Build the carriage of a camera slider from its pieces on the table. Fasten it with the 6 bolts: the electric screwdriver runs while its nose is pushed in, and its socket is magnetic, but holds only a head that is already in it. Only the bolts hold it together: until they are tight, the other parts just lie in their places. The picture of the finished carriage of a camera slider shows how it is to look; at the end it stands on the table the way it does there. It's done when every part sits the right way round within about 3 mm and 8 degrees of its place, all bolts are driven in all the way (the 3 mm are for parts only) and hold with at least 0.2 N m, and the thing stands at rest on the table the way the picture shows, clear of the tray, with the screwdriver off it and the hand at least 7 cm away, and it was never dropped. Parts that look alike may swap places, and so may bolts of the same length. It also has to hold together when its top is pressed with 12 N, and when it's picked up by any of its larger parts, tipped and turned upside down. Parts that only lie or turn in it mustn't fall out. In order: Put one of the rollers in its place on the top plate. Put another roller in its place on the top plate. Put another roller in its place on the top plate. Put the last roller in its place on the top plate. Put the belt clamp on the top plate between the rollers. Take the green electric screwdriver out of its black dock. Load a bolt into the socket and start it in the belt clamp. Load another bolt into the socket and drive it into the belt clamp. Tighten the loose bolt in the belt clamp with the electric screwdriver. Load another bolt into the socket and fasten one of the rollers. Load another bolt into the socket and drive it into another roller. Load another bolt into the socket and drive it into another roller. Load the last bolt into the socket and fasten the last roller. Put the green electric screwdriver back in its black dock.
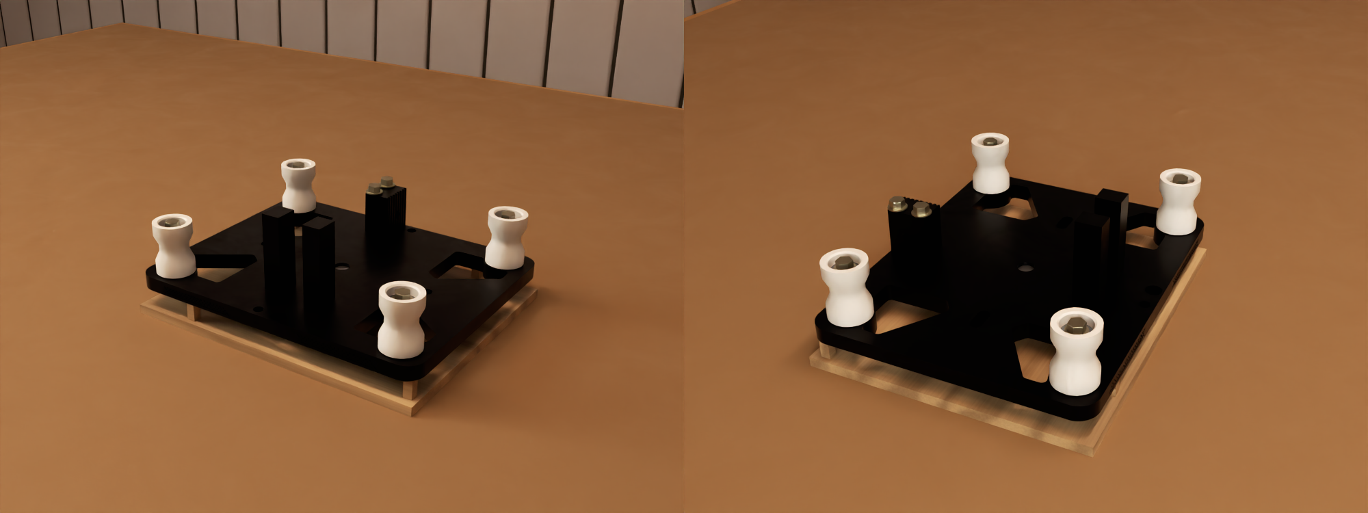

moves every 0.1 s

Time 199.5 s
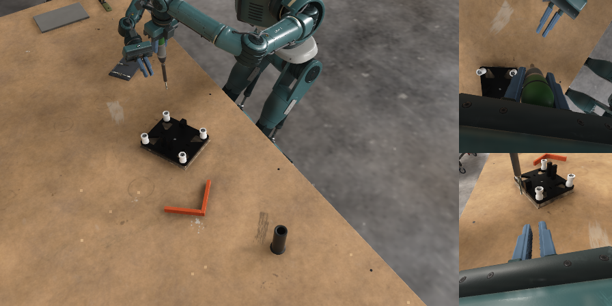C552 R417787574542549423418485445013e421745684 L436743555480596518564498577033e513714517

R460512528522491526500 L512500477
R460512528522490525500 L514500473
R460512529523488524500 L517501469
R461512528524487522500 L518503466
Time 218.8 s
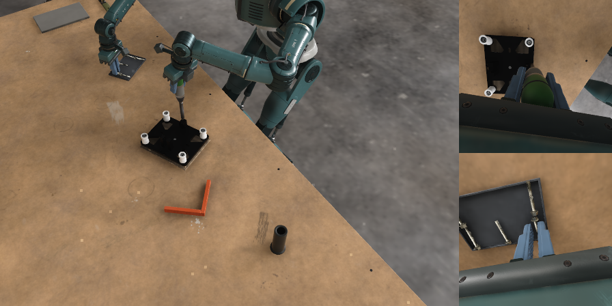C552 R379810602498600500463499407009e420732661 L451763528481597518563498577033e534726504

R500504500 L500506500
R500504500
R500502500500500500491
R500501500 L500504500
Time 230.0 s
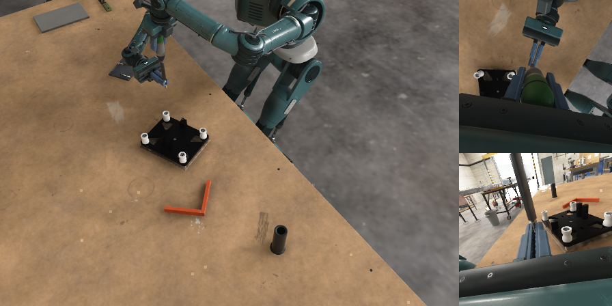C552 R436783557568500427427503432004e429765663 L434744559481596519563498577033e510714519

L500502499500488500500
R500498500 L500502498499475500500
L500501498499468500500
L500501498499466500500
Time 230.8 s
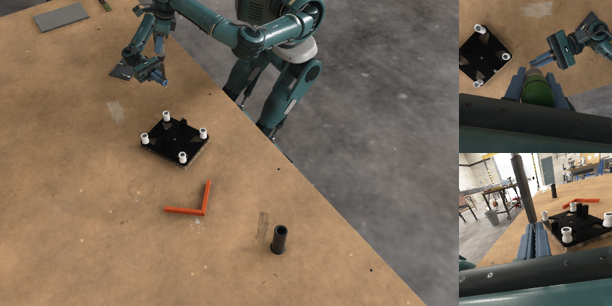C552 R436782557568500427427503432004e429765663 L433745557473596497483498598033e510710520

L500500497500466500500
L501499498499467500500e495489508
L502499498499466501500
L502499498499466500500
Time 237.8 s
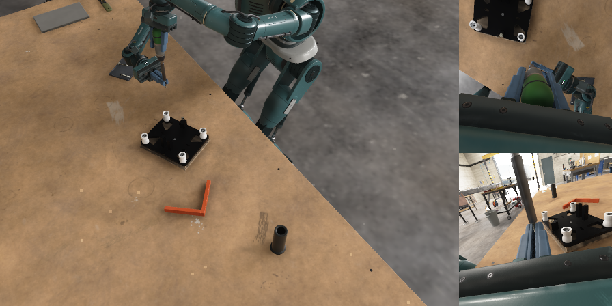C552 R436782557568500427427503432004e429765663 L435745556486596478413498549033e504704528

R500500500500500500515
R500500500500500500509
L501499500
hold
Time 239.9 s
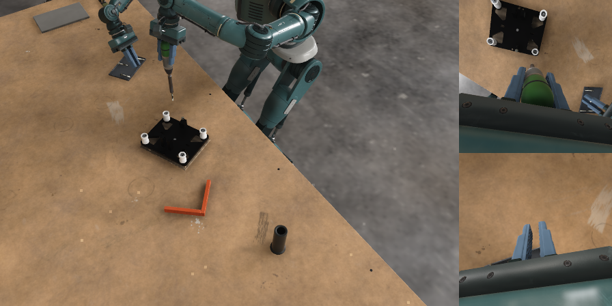C552 R401794595536585461452481415013e420737680 L444745537485596478413498549033e516706517

R464509540520489527500e498475500 L514503464
R466508539520489525500 L513504467
R470509534518490521500 L510506473
R475513528515492517500 L508508479
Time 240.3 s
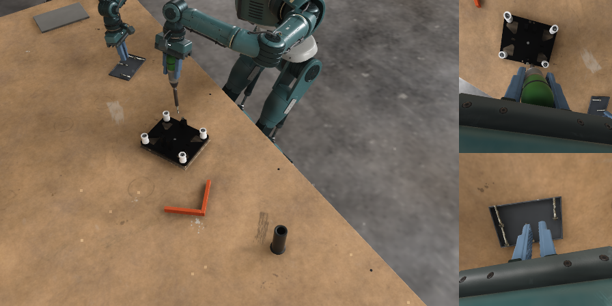C552 R388798610508599490470493405013e419728680 L449748524485596478413498549033e524708511

R482515519511494512500 L505508486
R489516513507496507500 L504508491
R496515507504498504500 L502508496
R499513502 L501507498
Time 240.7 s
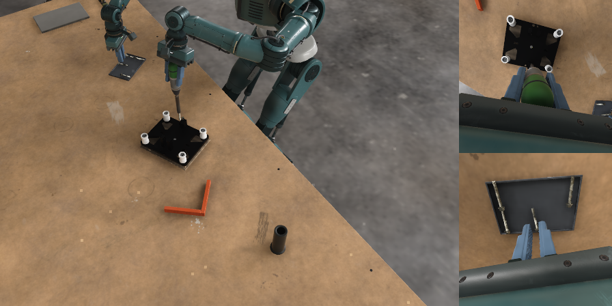C552 R384805615498600500475499403013e419729679 L450752520485596477413498549033e527710509

R500509500 L500505500
R500506500 L500503500
hold
R501501500
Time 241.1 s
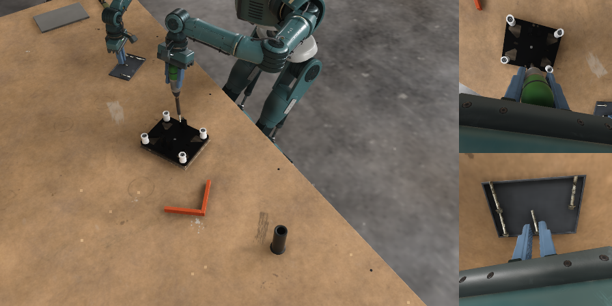C552 R384807615498600500475499403013e419730679 L450753520485596477413498549033e527711508

hold
R500500500
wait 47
L500500501
L501501501
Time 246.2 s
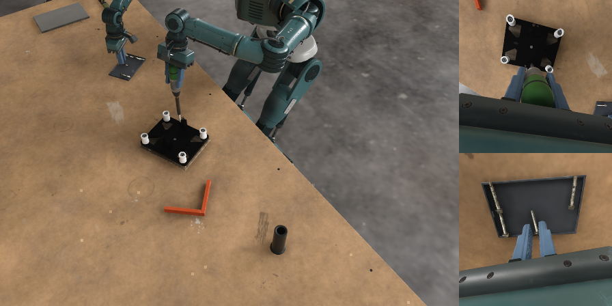C552 R384807615498600500475499403013e419730679 L450753520485596477413498549033e527711508

hold
hold
L500500500
L501501500
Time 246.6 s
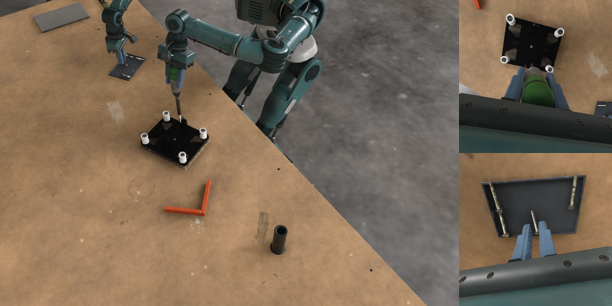C552 R384807615498600500475499403013e419730679 L450754520485596477413498549033e528712508

L501502500
L500502500
L500503500
L500504501
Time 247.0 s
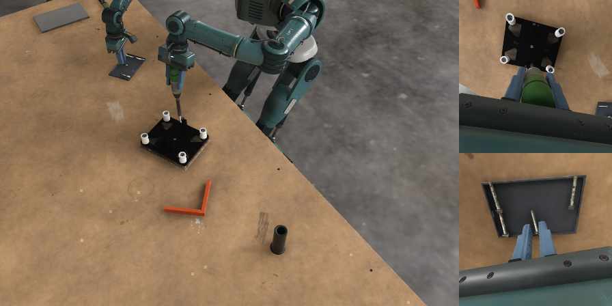C552 R384807615498600500475499403013e419730679 L451756520486596477413498549033e528712508

L500504501
L500504500
L500505500
L500505500
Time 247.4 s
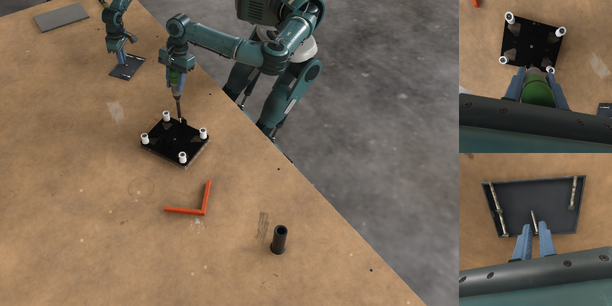C552 R384807615498600500475499403013e419730679 L451758520485596477413498549033e528713508

L500505501
L500504501
L500505500
L499505500
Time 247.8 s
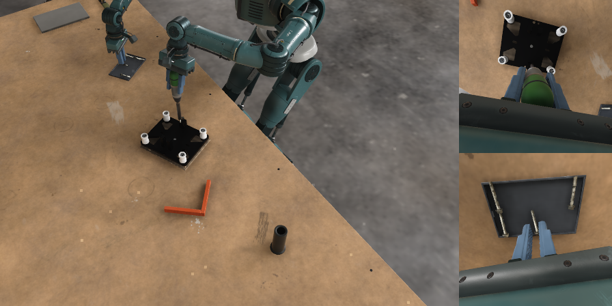C552 R384807615498600500475499403013e419730679 L450761521486596477413498549033e528714508

L499504500
L500503500
L501503500
L501502500
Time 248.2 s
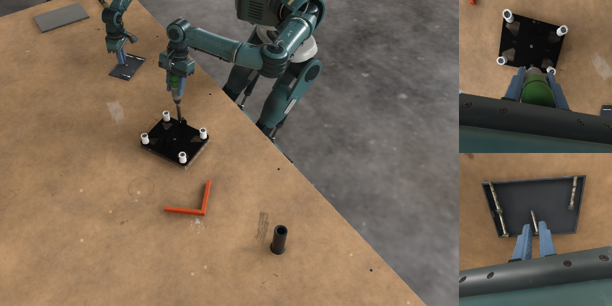C552 R384807615498600500475499403013e419730679 L450762520485596477413498549033e528715507

L500501500
L500499500
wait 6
L500500500
hold
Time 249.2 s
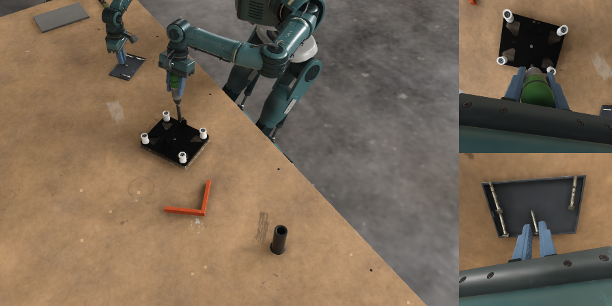C552 R384807615498600500475499403013e419730679 L450762520485596477413498549033e528715507

hold
hold
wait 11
L501498500
hold
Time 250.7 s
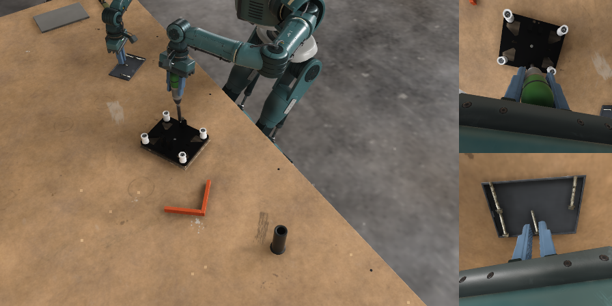C552 R384807615498600500475499403013e419730679 L451762520486596477413498549033e528715507

hold
hold
L499499500
L499500500
L500501501
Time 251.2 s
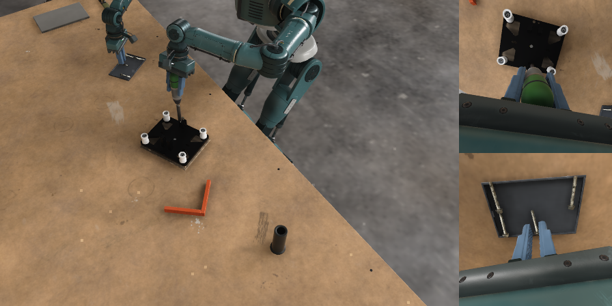C552 R384807615498600500475499403013e419730679 L450762520486596478413498549033e528716507

hold
L501502501
hold
hold
L500499500
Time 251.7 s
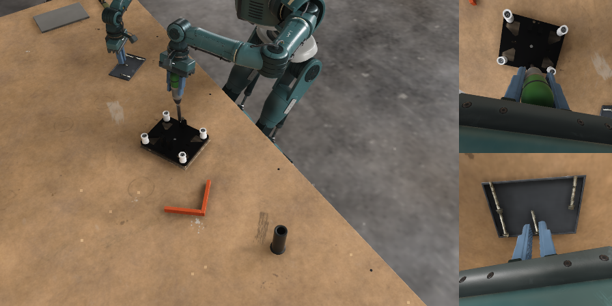C552 R384807615498600500475499403013e419730679 L450762521485596477413498549033e528716507

hold
hold
hold
hold
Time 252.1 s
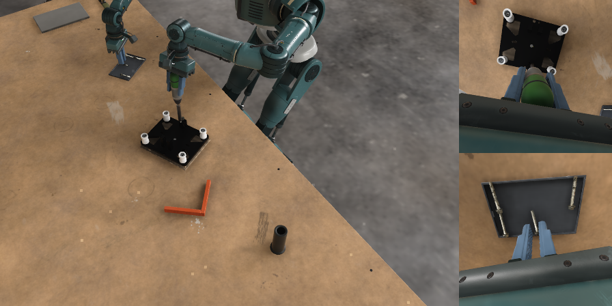C552 R384807615498600500475499403013e419730679 L450762521485596477413498549033e528716507

hold
hold
L500499500
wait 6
L501498500
L501497500
hold
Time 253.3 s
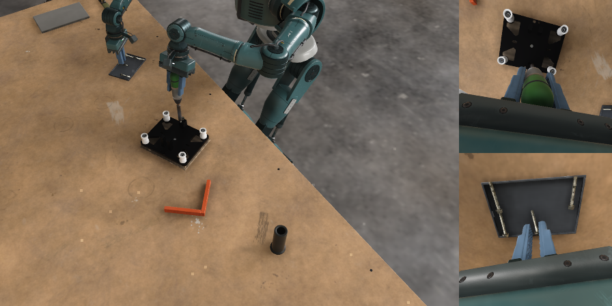C552 R384807615498600500475499403013e419730679 L451762521485596477413498549033e528715507

L500499500
L500500500
L500501500
L500501500
L500501500
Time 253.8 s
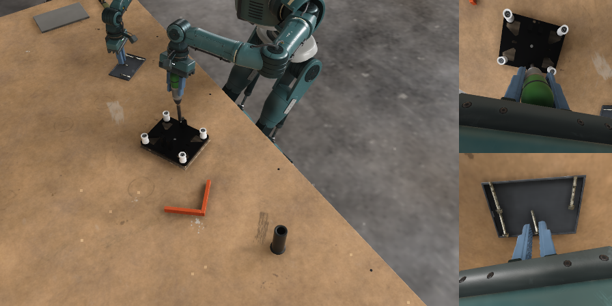C552 R384807615498600500475499403013e419730679 L451762521485596477413498549033e528716507

L501501500
hold
L500502500
hold
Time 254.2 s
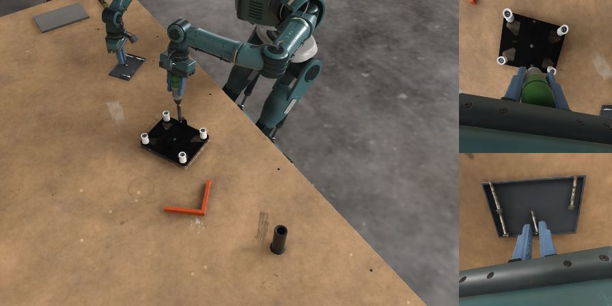C552 R384807615498600500475499403013e419730679 L451762521485596478413498549033e528716507

L500499500
hold
hold
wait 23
R500501500 L500500500
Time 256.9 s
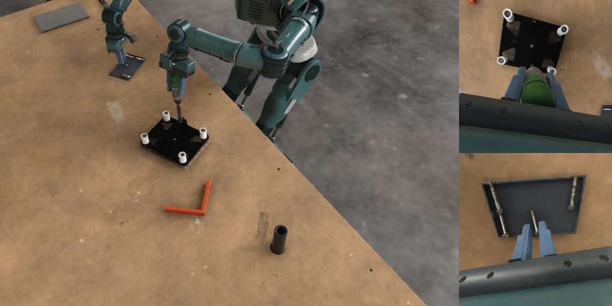C552 R384807615498600500475499403013e419730679 L451762521485596478413498549033e528716507

R500503500 L500501500
R500505500 L501503500
R500507500 L501505500
R500508500 L500506500
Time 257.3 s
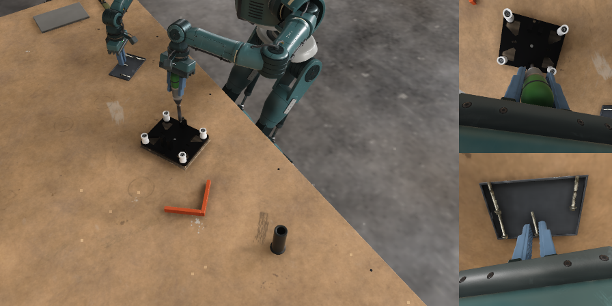C552 R384809615498600500475499403013e419731678 L451763521485596477413498549033e528716507

R499508500
R499506501 L500505500
R500504501
R500502500
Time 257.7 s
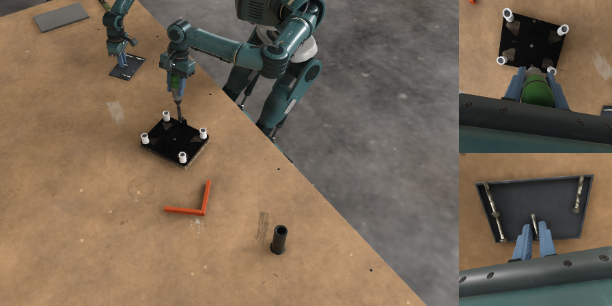C552 R384811615498600500475499403013e419732678 L451763521485596477413498549033e528716507

hold
hold
R500500500500500500487
L501505499
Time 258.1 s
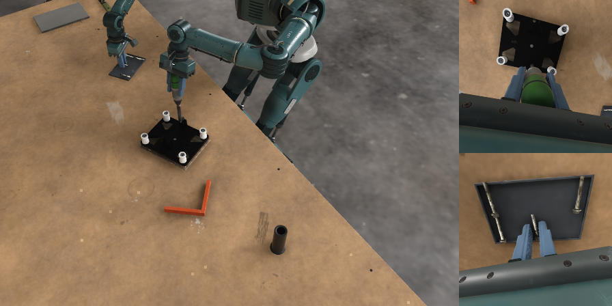C552 R384812615498600500475499403009e419733678 L451763521485596477413498549033e528716507

hold
hold
hold
hold
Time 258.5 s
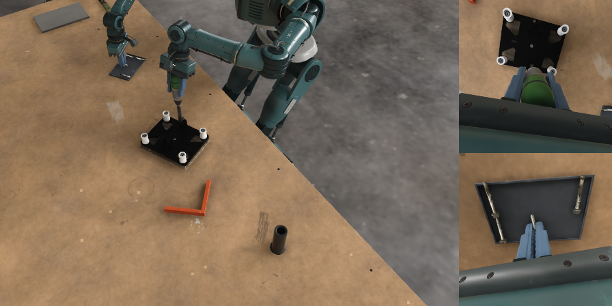C552 R384812615498600500475499403004e419732678 L451763521485596477413498549033e528716507

L500505500
hold
hold
hold
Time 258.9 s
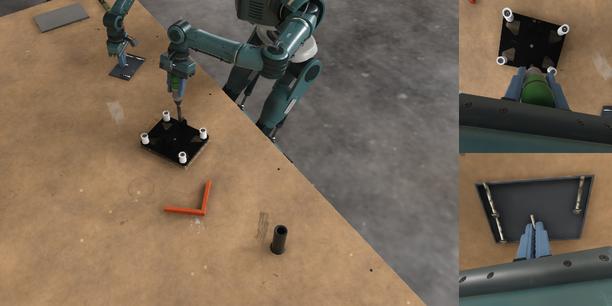C552 R384812615498600500475499403004e419732678 L451764521485596477413498549033e528716507

L500505500
hold
hold
hold
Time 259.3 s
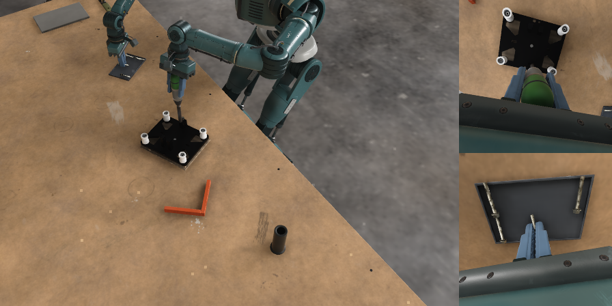C552 R384812615498600500475499403004e419732678 L451764521485596477413498549033e528716507

L500505500
hold
hold
hold
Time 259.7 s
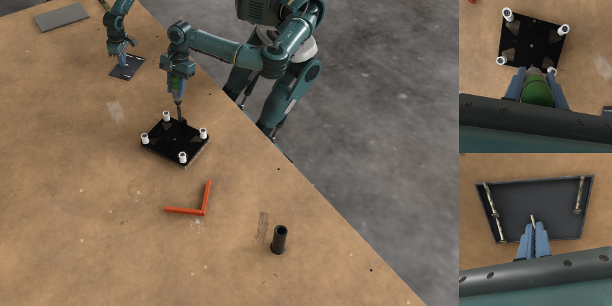C552 R384812615498600500475499403004e419732678 L451764521485596477413498549033e528717507

L500505499
hold
hold
hold
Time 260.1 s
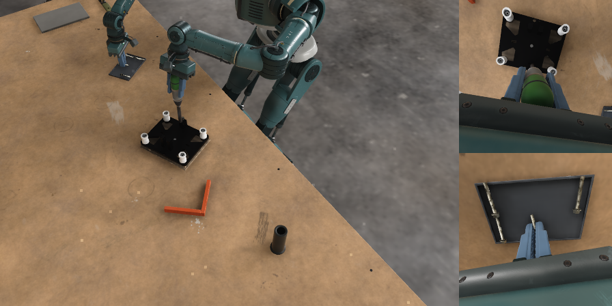C552 R384812615498600500475499403004e419732678 L451764521485596477413498549033e528717507

hold
L500505500
hold
hold
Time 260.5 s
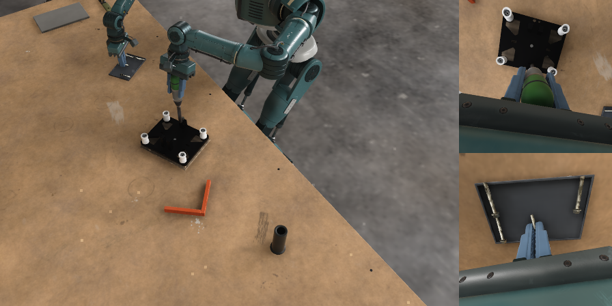C552 R384812615498600500475499403004e419732678 L451765521485596477413498549033e528717507

hold
hold
L499505499
hold
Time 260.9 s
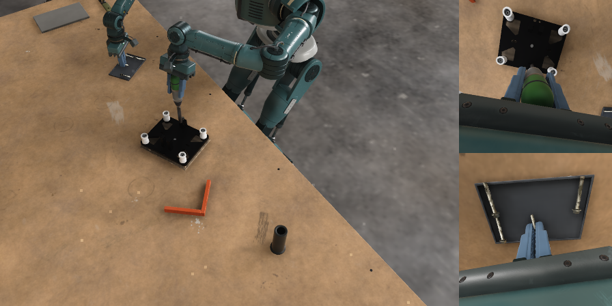C552 R384812615498600500475499403004e419732678 L451765521486596477413498548033e528717507

hold
hold
hold
hold
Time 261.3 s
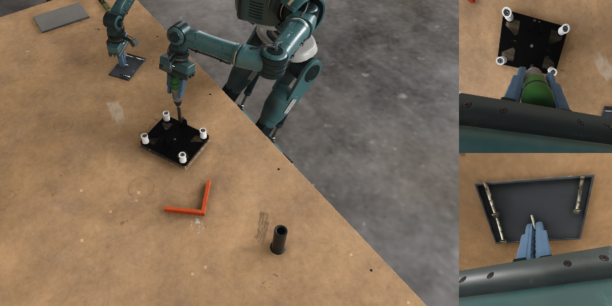C552 R384812615498600500475499403004e419732678 L451765521486596478413498549033e528717507

hold
hold
hold
hold
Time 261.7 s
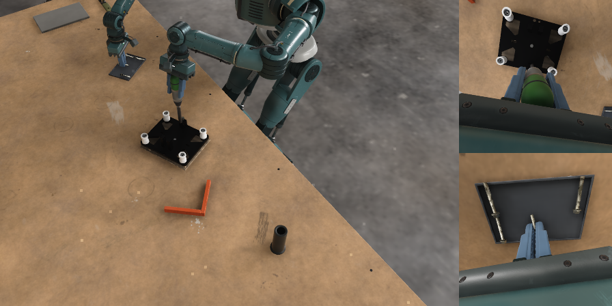C552 R384812615498600500475499403004e419732678 L451765521486596477413498549033e528717507

hold
hold
hold
hold
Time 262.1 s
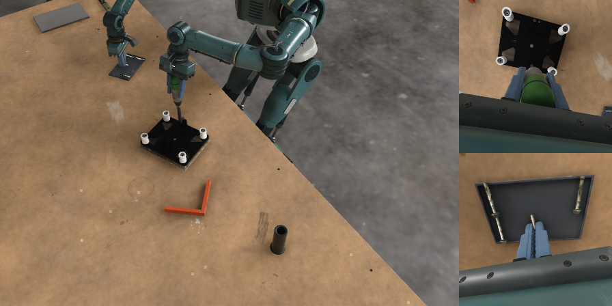C552 R384812615498600500475499403004e419732678 L451765521486596478413498549033e528717507

hold
hold
hold
hold
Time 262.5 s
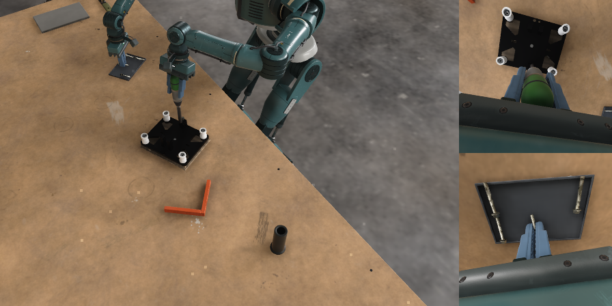C552 R384812615498600500475499403004e419732678 L451765521486596478413498549033e528717507

hold
hold
hold
hold
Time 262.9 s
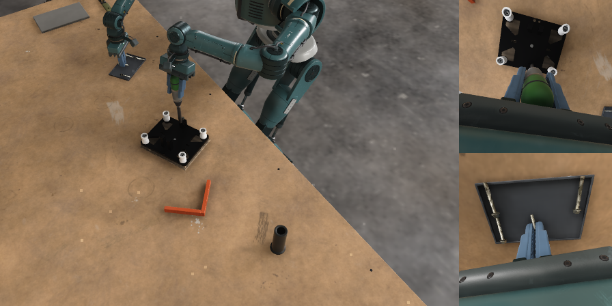C552 R384812615498600500475499403004e419732678 L451765521486596478413498549033e528717507

hold
hold
hold
hold
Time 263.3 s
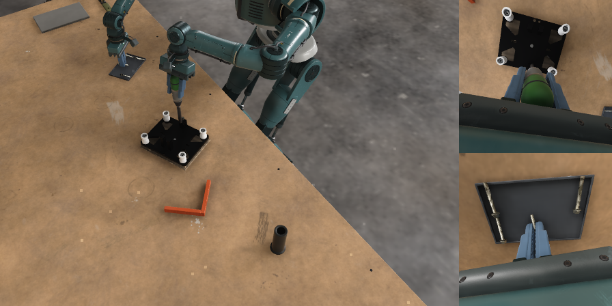C552 R384812615498600500475499403004e419732678 L451765521486596478413498549033e528717507

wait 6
L500504500
L500501500
L500498500
L500494500
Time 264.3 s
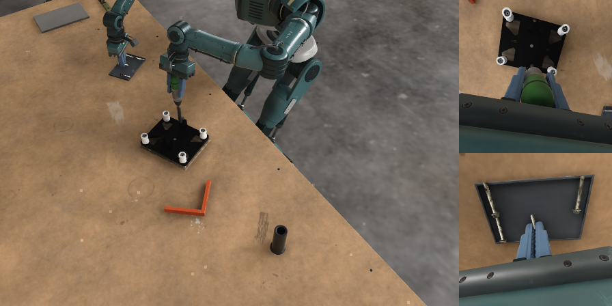C552 R384812615498600500475499403004e419732678 L451764521485596477413498549033e528717507

L500491500
L501487502
L503489504
L504494507
